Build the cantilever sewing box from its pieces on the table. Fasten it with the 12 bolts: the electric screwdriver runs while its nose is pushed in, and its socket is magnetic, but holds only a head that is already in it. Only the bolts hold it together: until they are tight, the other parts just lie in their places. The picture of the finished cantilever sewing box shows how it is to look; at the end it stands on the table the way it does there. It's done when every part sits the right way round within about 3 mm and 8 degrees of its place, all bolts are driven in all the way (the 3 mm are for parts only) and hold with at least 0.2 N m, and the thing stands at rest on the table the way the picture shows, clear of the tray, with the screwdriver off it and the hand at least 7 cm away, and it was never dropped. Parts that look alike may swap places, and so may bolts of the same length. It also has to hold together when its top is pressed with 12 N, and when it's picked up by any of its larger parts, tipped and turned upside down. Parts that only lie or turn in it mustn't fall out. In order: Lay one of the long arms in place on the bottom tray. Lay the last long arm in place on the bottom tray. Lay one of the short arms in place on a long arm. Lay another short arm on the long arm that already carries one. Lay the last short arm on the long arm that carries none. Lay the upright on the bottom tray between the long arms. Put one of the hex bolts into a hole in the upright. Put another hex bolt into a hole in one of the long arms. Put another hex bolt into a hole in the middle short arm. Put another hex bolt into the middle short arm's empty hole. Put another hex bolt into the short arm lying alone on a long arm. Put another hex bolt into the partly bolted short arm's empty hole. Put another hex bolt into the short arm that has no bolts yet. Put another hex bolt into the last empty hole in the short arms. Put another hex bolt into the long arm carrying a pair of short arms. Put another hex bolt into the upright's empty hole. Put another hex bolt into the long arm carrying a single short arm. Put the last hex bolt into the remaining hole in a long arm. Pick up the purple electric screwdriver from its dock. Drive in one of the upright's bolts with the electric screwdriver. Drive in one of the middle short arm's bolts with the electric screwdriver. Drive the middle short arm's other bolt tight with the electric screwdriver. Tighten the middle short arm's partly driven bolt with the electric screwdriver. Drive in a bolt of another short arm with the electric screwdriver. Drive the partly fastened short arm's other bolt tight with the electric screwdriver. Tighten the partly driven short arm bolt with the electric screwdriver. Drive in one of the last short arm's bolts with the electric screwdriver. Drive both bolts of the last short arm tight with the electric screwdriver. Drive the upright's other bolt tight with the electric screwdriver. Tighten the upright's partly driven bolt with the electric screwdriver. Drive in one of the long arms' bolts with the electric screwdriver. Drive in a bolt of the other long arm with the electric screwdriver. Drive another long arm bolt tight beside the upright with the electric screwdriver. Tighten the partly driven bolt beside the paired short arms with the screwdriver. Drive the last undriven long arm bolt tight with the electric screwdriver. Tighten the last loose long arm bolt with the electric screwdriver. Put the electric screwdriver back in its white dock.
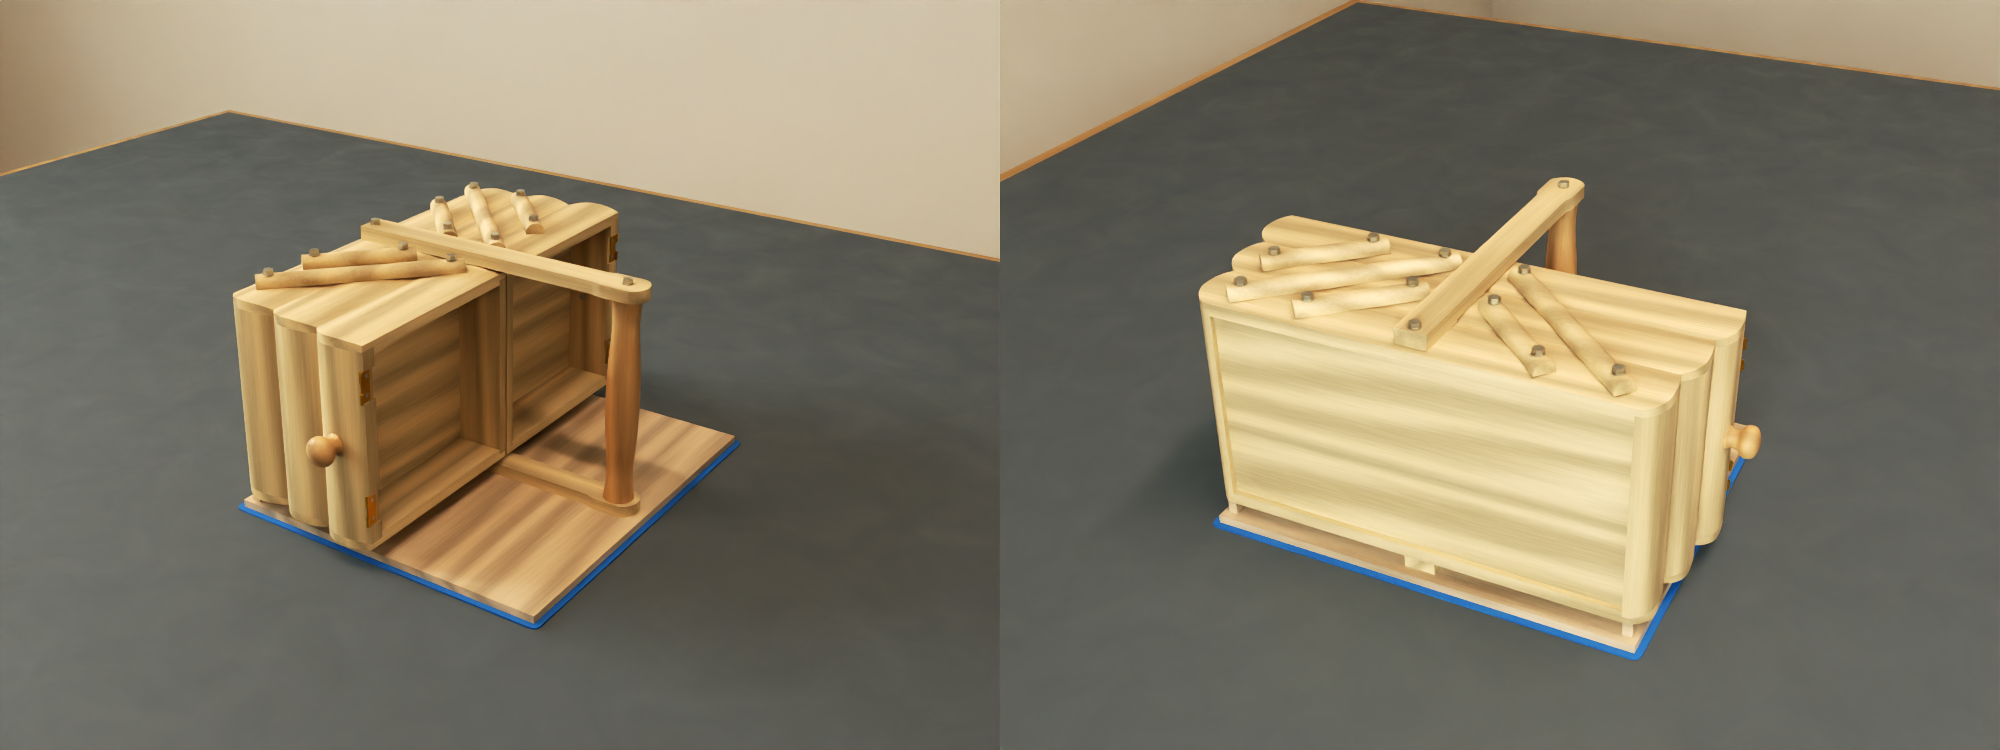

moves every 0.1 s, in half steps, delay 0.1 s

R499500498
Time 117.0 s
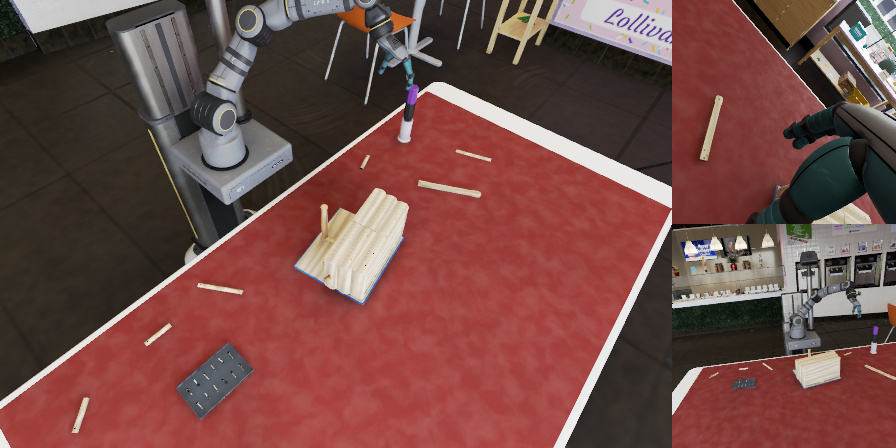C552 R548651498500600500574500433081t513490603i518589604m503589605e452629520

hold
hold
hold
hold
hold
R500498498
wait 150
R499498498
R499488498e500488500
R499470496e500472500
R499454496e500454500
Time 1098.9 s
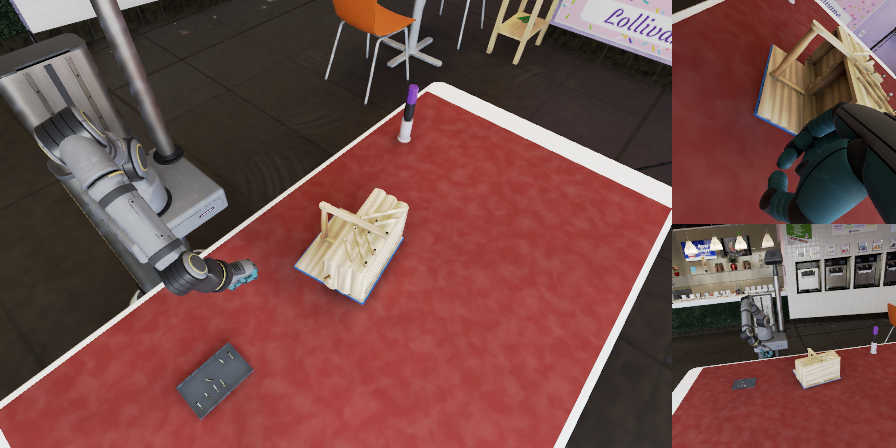C552 R452703364490599508577503564000t515530590i515548592m505536562e389616389

R396538436517462516500
R395542438511462513500
R395544440506462508500
R395544442503462505500
R396546443501460502500
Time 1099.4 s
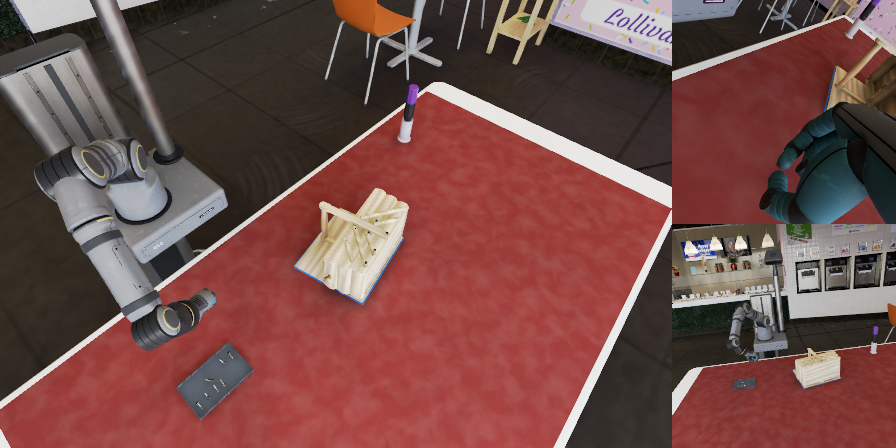C552 R428712350477597512555502584000t515530590i515548592m505536562e388628377

R396548445500458502500
R400550445500458502500
R404552446500458502500
R419550452500462502500
R434548460500466500500
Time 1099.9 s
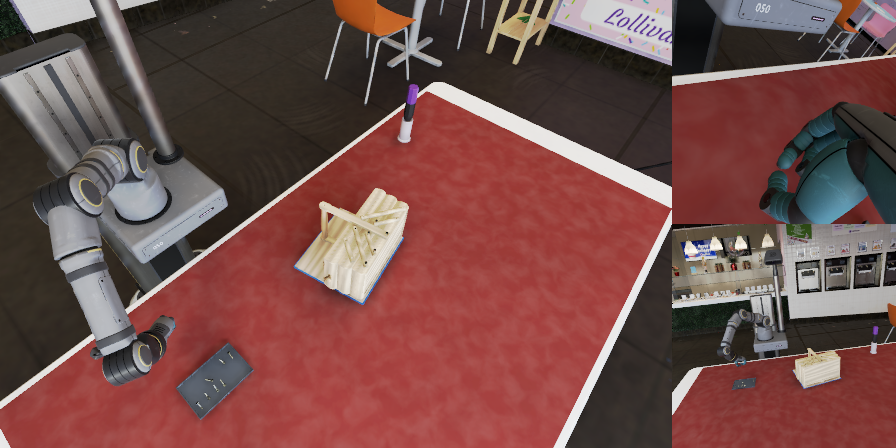C552 R406723338474596505526502597000t515530590i515548592m505536562e385638370

R454542470500476500500
R469536482500484502500
R484524490
hold
hold
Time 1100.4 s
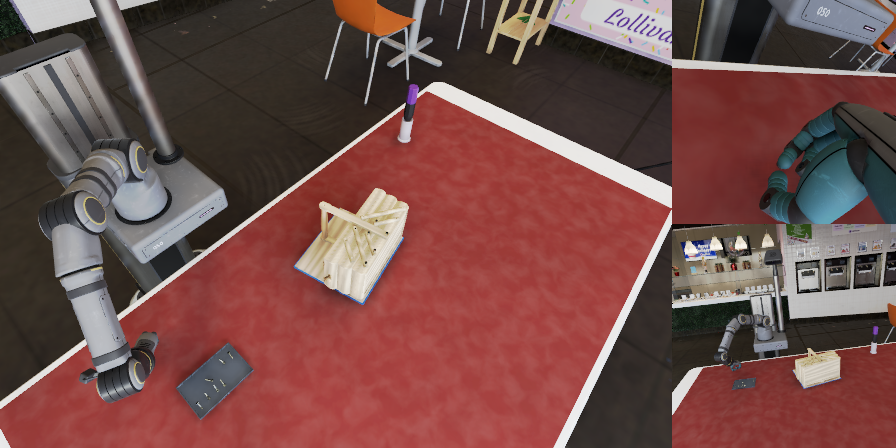C552 R397731332473596501511502599000t515530590i515548592m505536562e384645367

hold
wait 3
B500506500
B500519500
B500533500
R505498505 B500539500
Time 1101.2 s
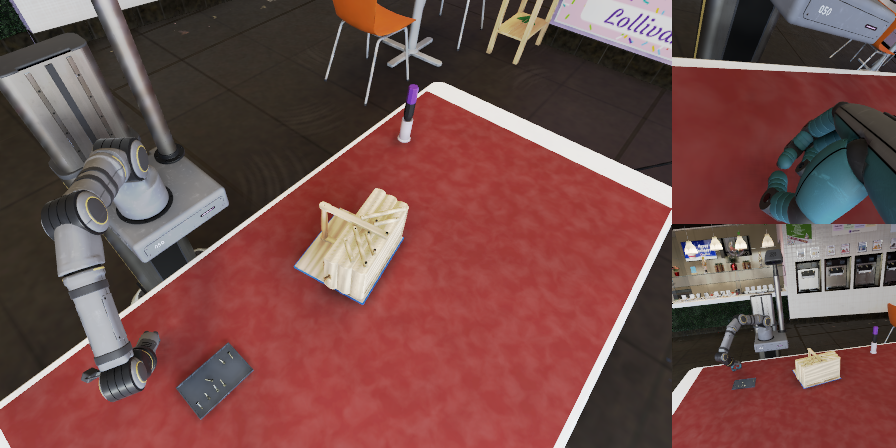C552 R399731334473596501511502599000t515530590i515548592m505536562e386646369

B500532500
B501517500
R495502497500500498500 B507505500
B520500500
B536501501
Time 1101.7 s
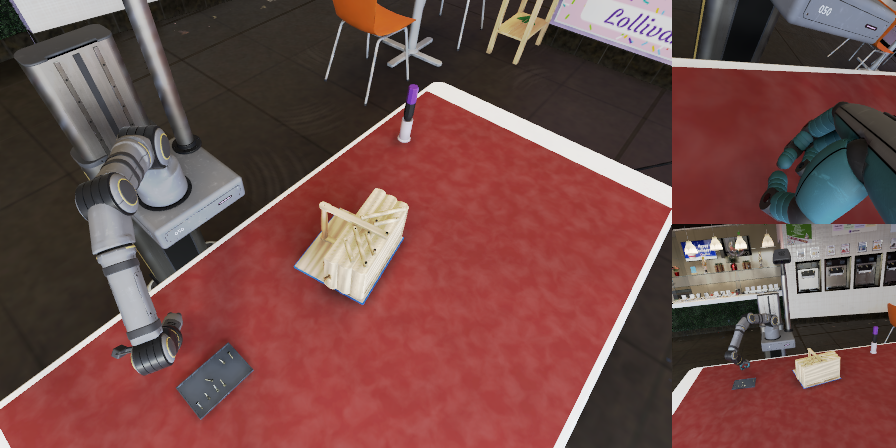C552 R408731344473596501511503599000t515530590i515548592m505536562e396646378

B549503501
R505500497 B557504501
B559503501
B555503501
B547503500
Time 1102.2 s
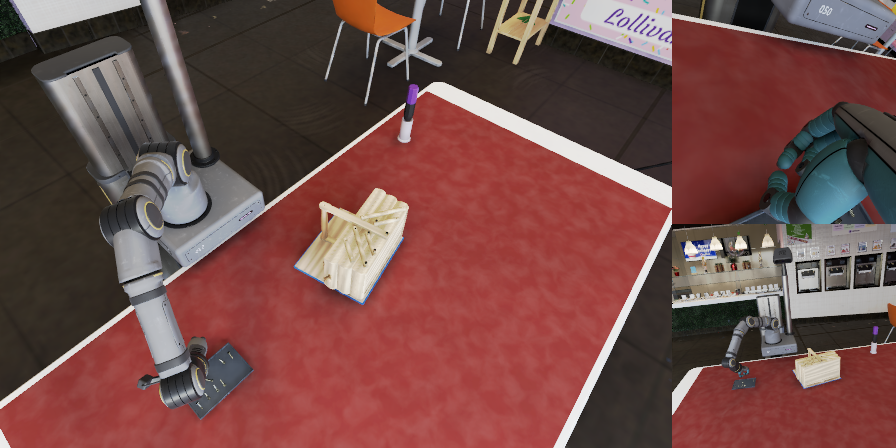C552 R428731328473596501511502599000t515530590i515548592m505536562e415646362

B535502500
B519501500
hold
hold
hold
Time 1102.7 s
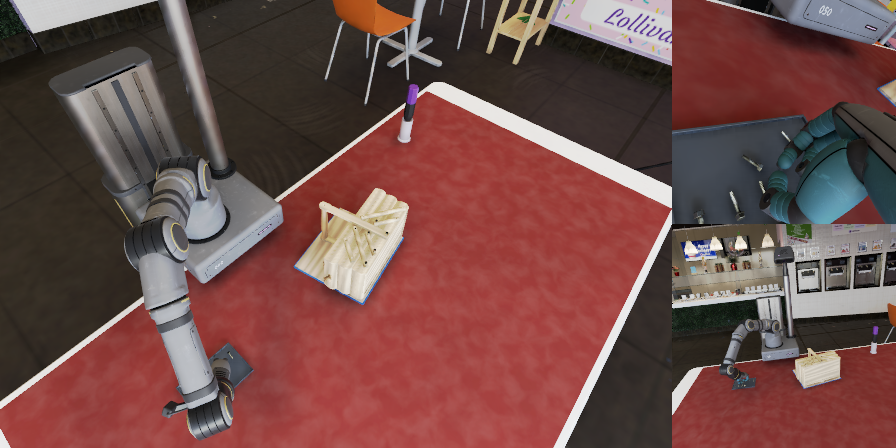C552 R440731318473596501511502599000t515530590i515548592m505536562e427645353

hold
hold
hold
hold
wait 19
R491502502500504500500
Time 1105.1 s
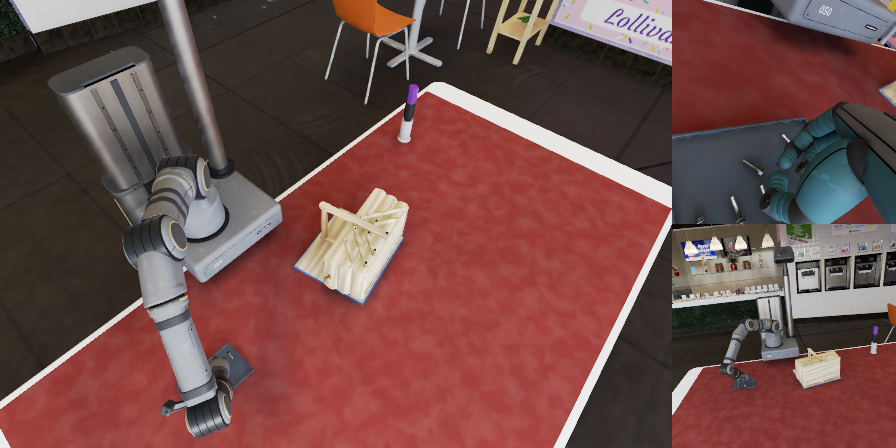C552 R440731318473596501511502599000t515530590i515548592m505536562e426646353

R479506503500510500500
R474514504500512500500
R478522505500510498500
R489522504
hold
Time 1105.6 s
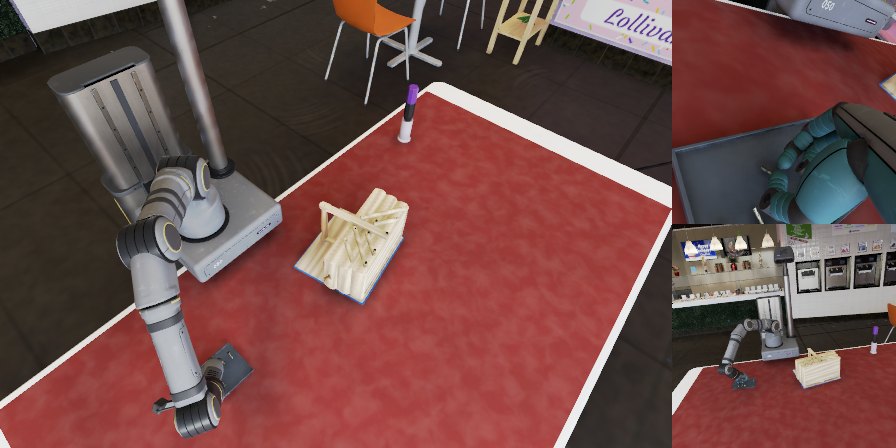C552 R436734319474597502517502598000t515530590i515548592m505536562e424646353

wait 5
R500500500
R500500500500502502500
R500502500
hold
hold
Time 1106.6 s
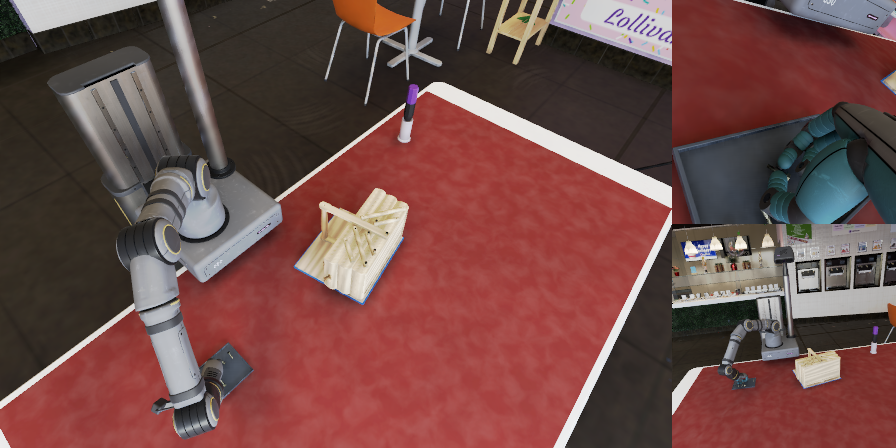C552 R435735319474596503518502598000t515530590i515548592m505536562e424647352

hold
R500502500
hold
Rt500505500i500495500
hold
R500502502i501495500
Rt500499500i500499500
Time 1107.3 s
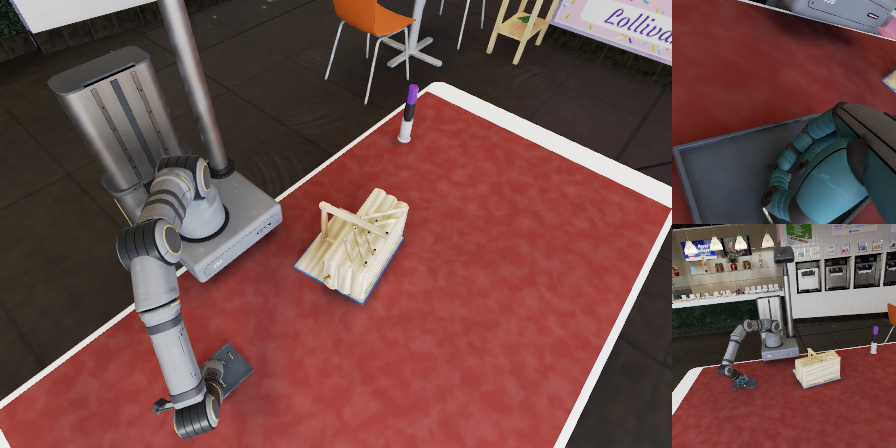C552 R435736319474596503518502598000t515533590i516545592m505536562e424647352

R500504500t500501499i500498499m500500499
Rm500500498
R500502500
Rm500500498
R500502500m500500498
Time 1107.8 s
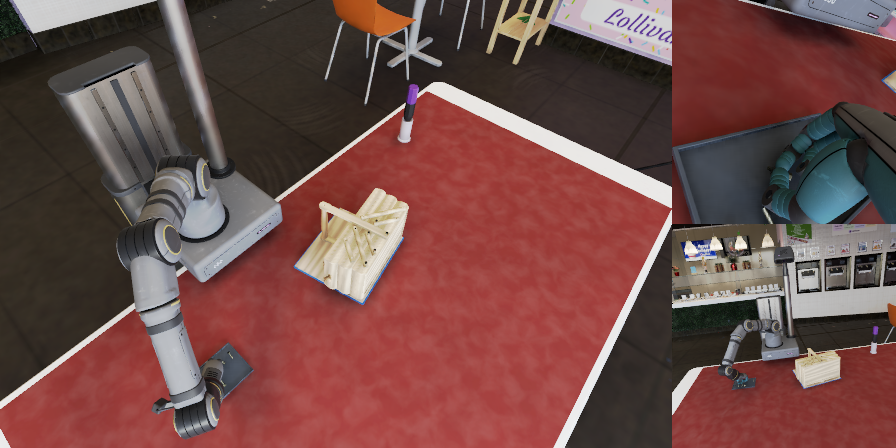C552 R435736319474596503518502598000t514533590i516544592m505536560e424647352

hold
hold
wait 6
R500498500
R500486500
R500476500
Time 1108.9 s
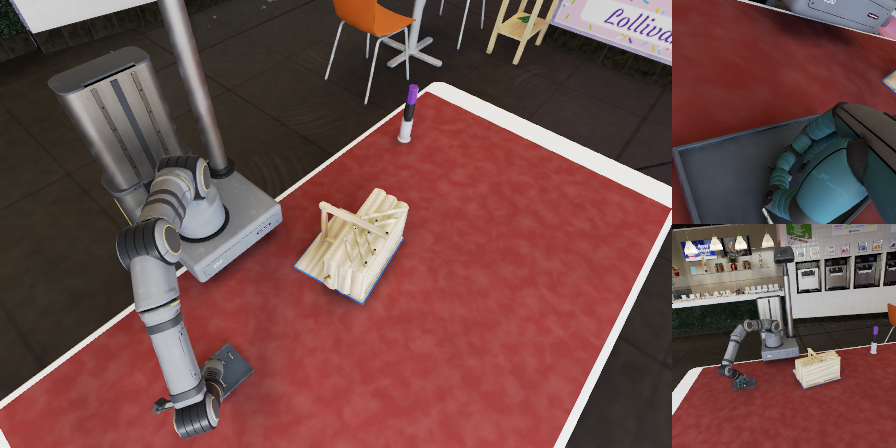C552 R435736319474596503518502598000t514533590i516544592m505536559e424647352

R500470498t501502499
R500476500
R500486500
R500494500
hold
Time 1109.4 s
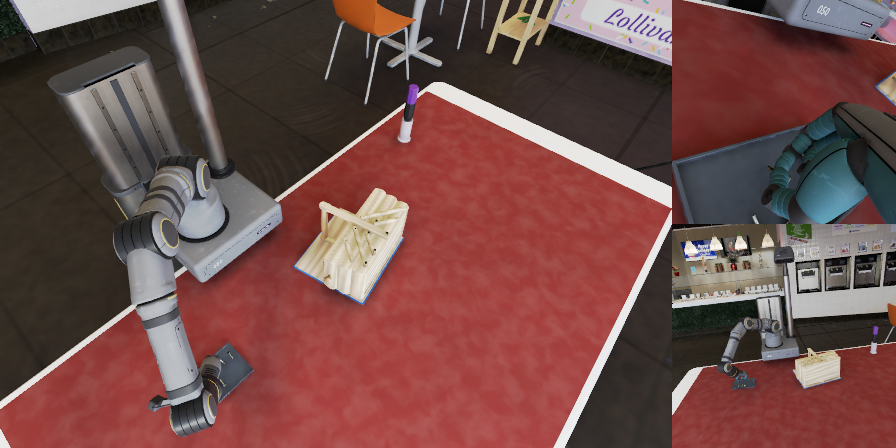C552 R435731319474596502518502598000t515533590i516544592m505536559e423644353

hold
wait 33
Rt500501500
hold
hold
Rt500502499
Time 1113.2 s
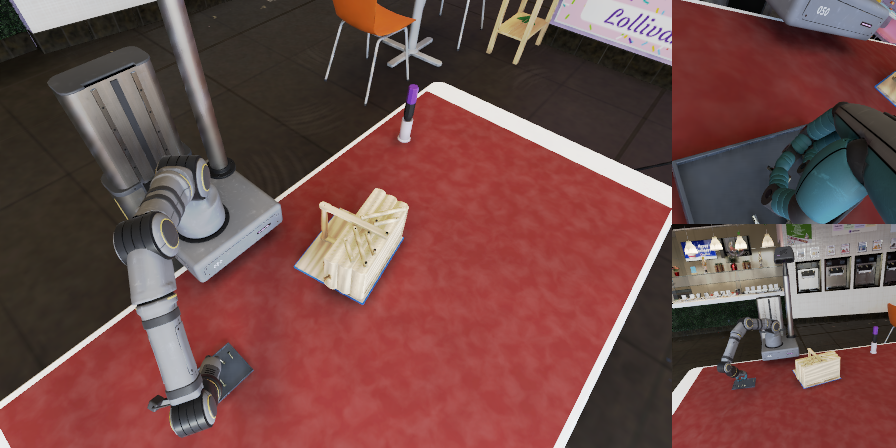C552 R435731319474596503518502598000t515533590i516544592m505536559e423644353

hold
hold
hold
hold
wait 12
B495502500
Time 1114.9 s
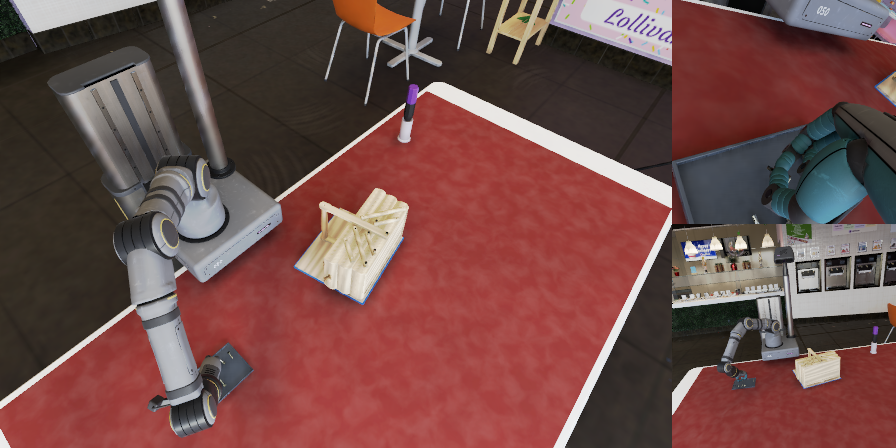C552 R435731319474596503518502598000t515533590i516544592m505536559e423644353

B484506500
B470511500
B458516500
B449520499
R500498502498500500500 B445522499
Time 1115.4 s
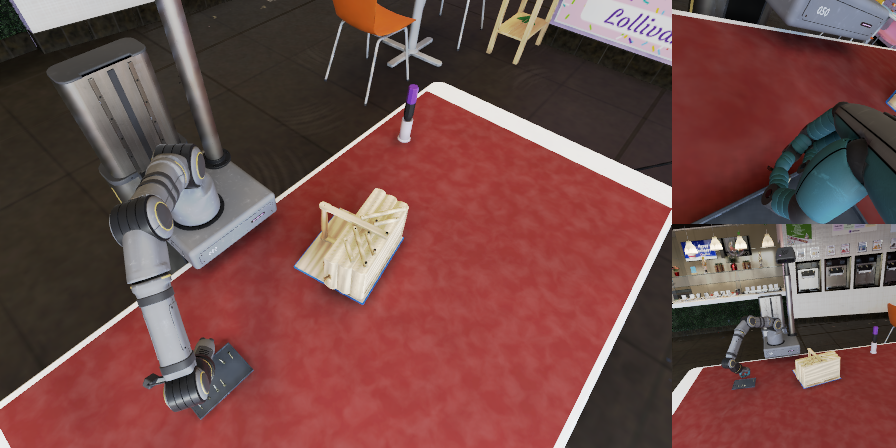C552 R429731332473596503518502598000t515533590i516544592m505536559e418644364

B445521500
B449519500
B457516499
B470512499
B485506500
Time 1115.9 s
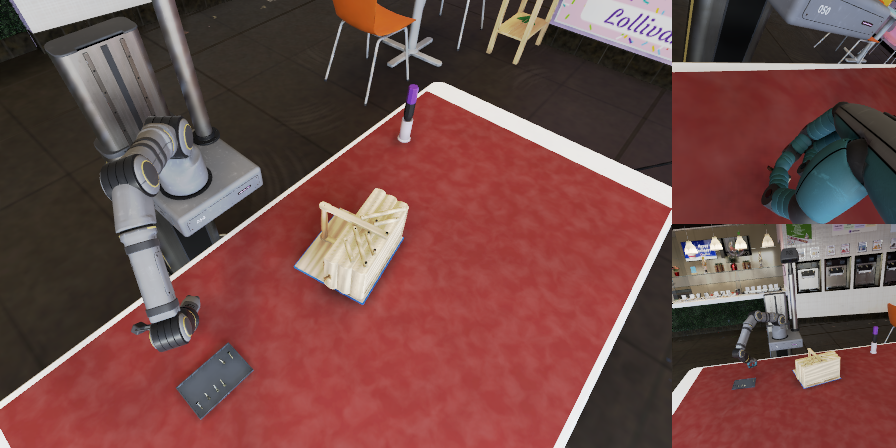C552 R416730357474596502519503598000t515533590i516544592m505536559e405643389

hold
hold
hold
R500498502
hold
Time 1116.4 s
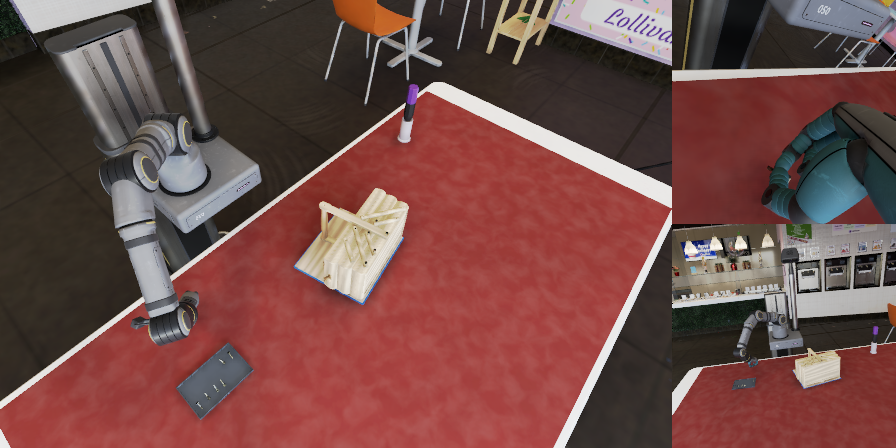C552 R415731359474596502519503598000t515533590i516544592m505536559e403643393

hold
Ri501498498
hold
hold
Ri500498499
hold
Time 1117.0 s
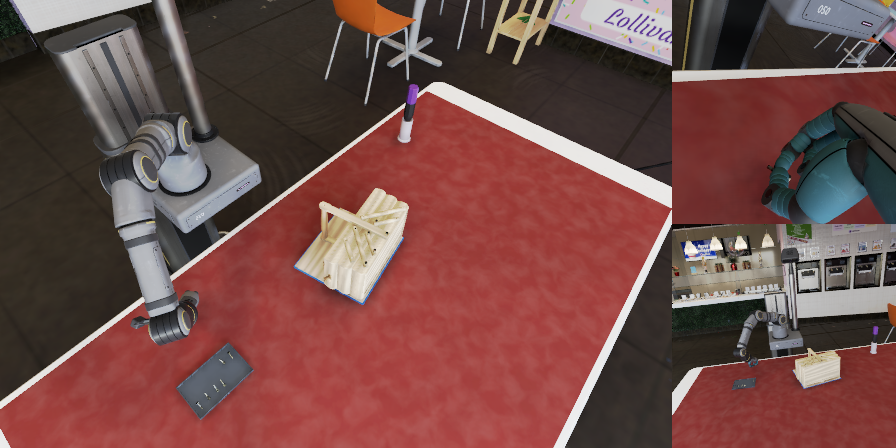C552 R415731359474596502519503598000t515534590i516544591m505536559e403643393

hold
hold
hold
hold
R502494500
R504476501
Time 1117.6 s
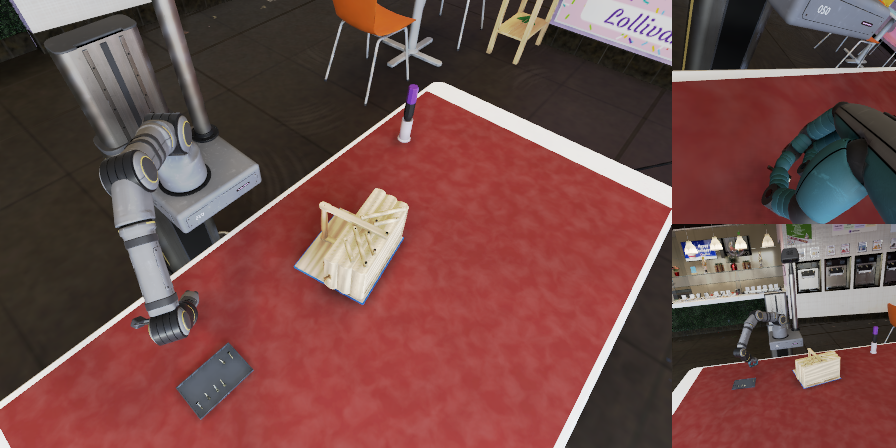C552 R415731359474596502519503598000t515534590i516544592m505536559e403643393

R509454504500504500500
R523428507500510500500
R540414514500520500500
R561408521500530500500
R577412529502536500500
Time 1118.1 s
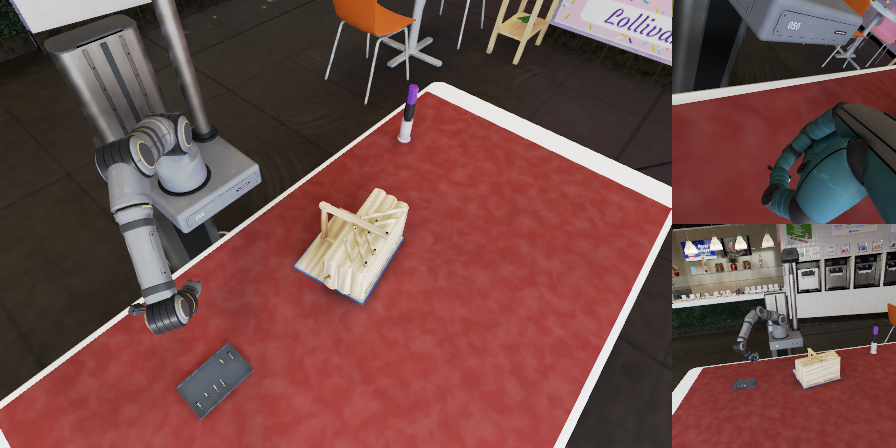C552 R420717360474596503526504596000t515533590i516544592m505536558e403636396

R591420534502540500500
R598428536502542500500
R600438536500542498500
R602446537500542498500
R602452539499540498500
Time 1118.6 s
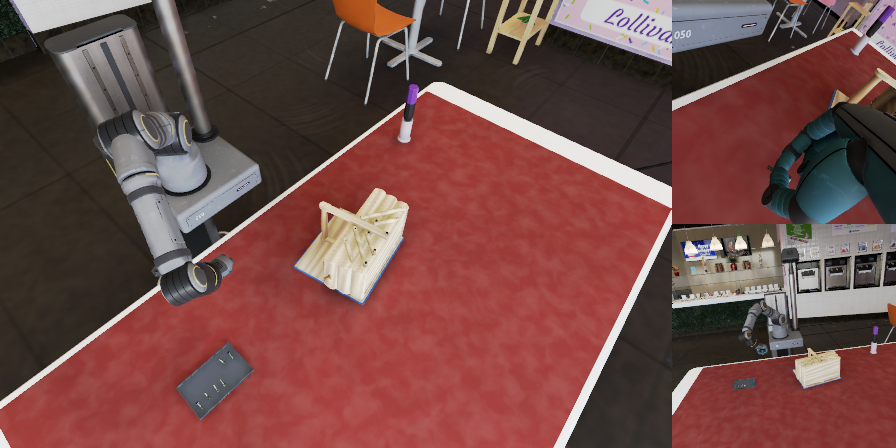C552 R441701368476596511555504584000t515533590i516544592m505536558e406627403

R604456537497540495500
R606462538494540490500
R604468539491538488500
R601472540487536487500
R594476539484532488500
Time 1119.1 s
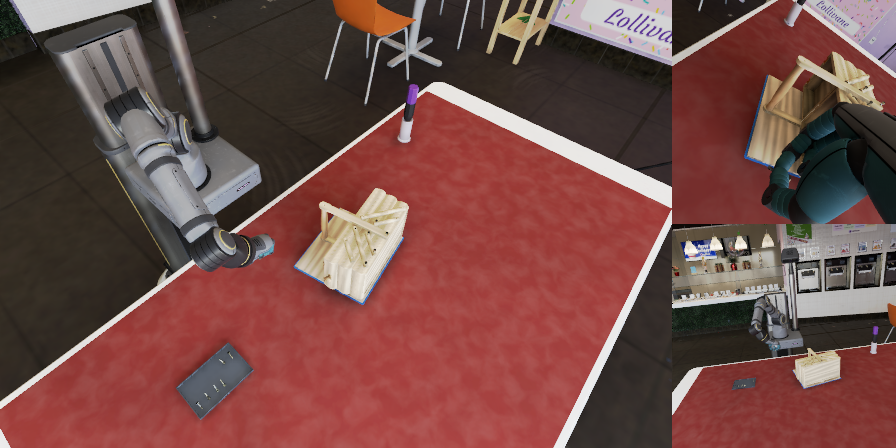C552 R465692377485598513578504563000t515534590i516544592m505536558e409619410

R584480534484530488500
R577484533484526488500
R571488529484524490500
R566490526484522490500
R560490524485520492500
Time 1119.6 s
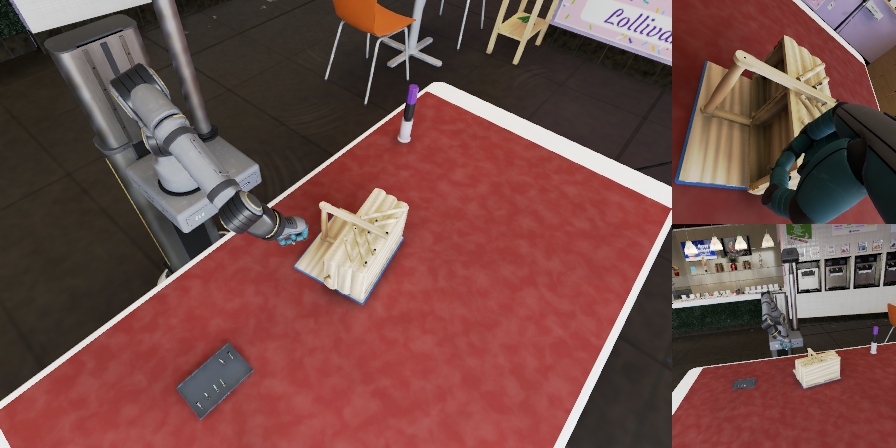C552 R484688385495600503590503544000t515534590i516544591m505536558e412613419

R554488523487518493500
R552490523487516495500
R549492520487514495500
R547494517487514495500
R544494514487514495500
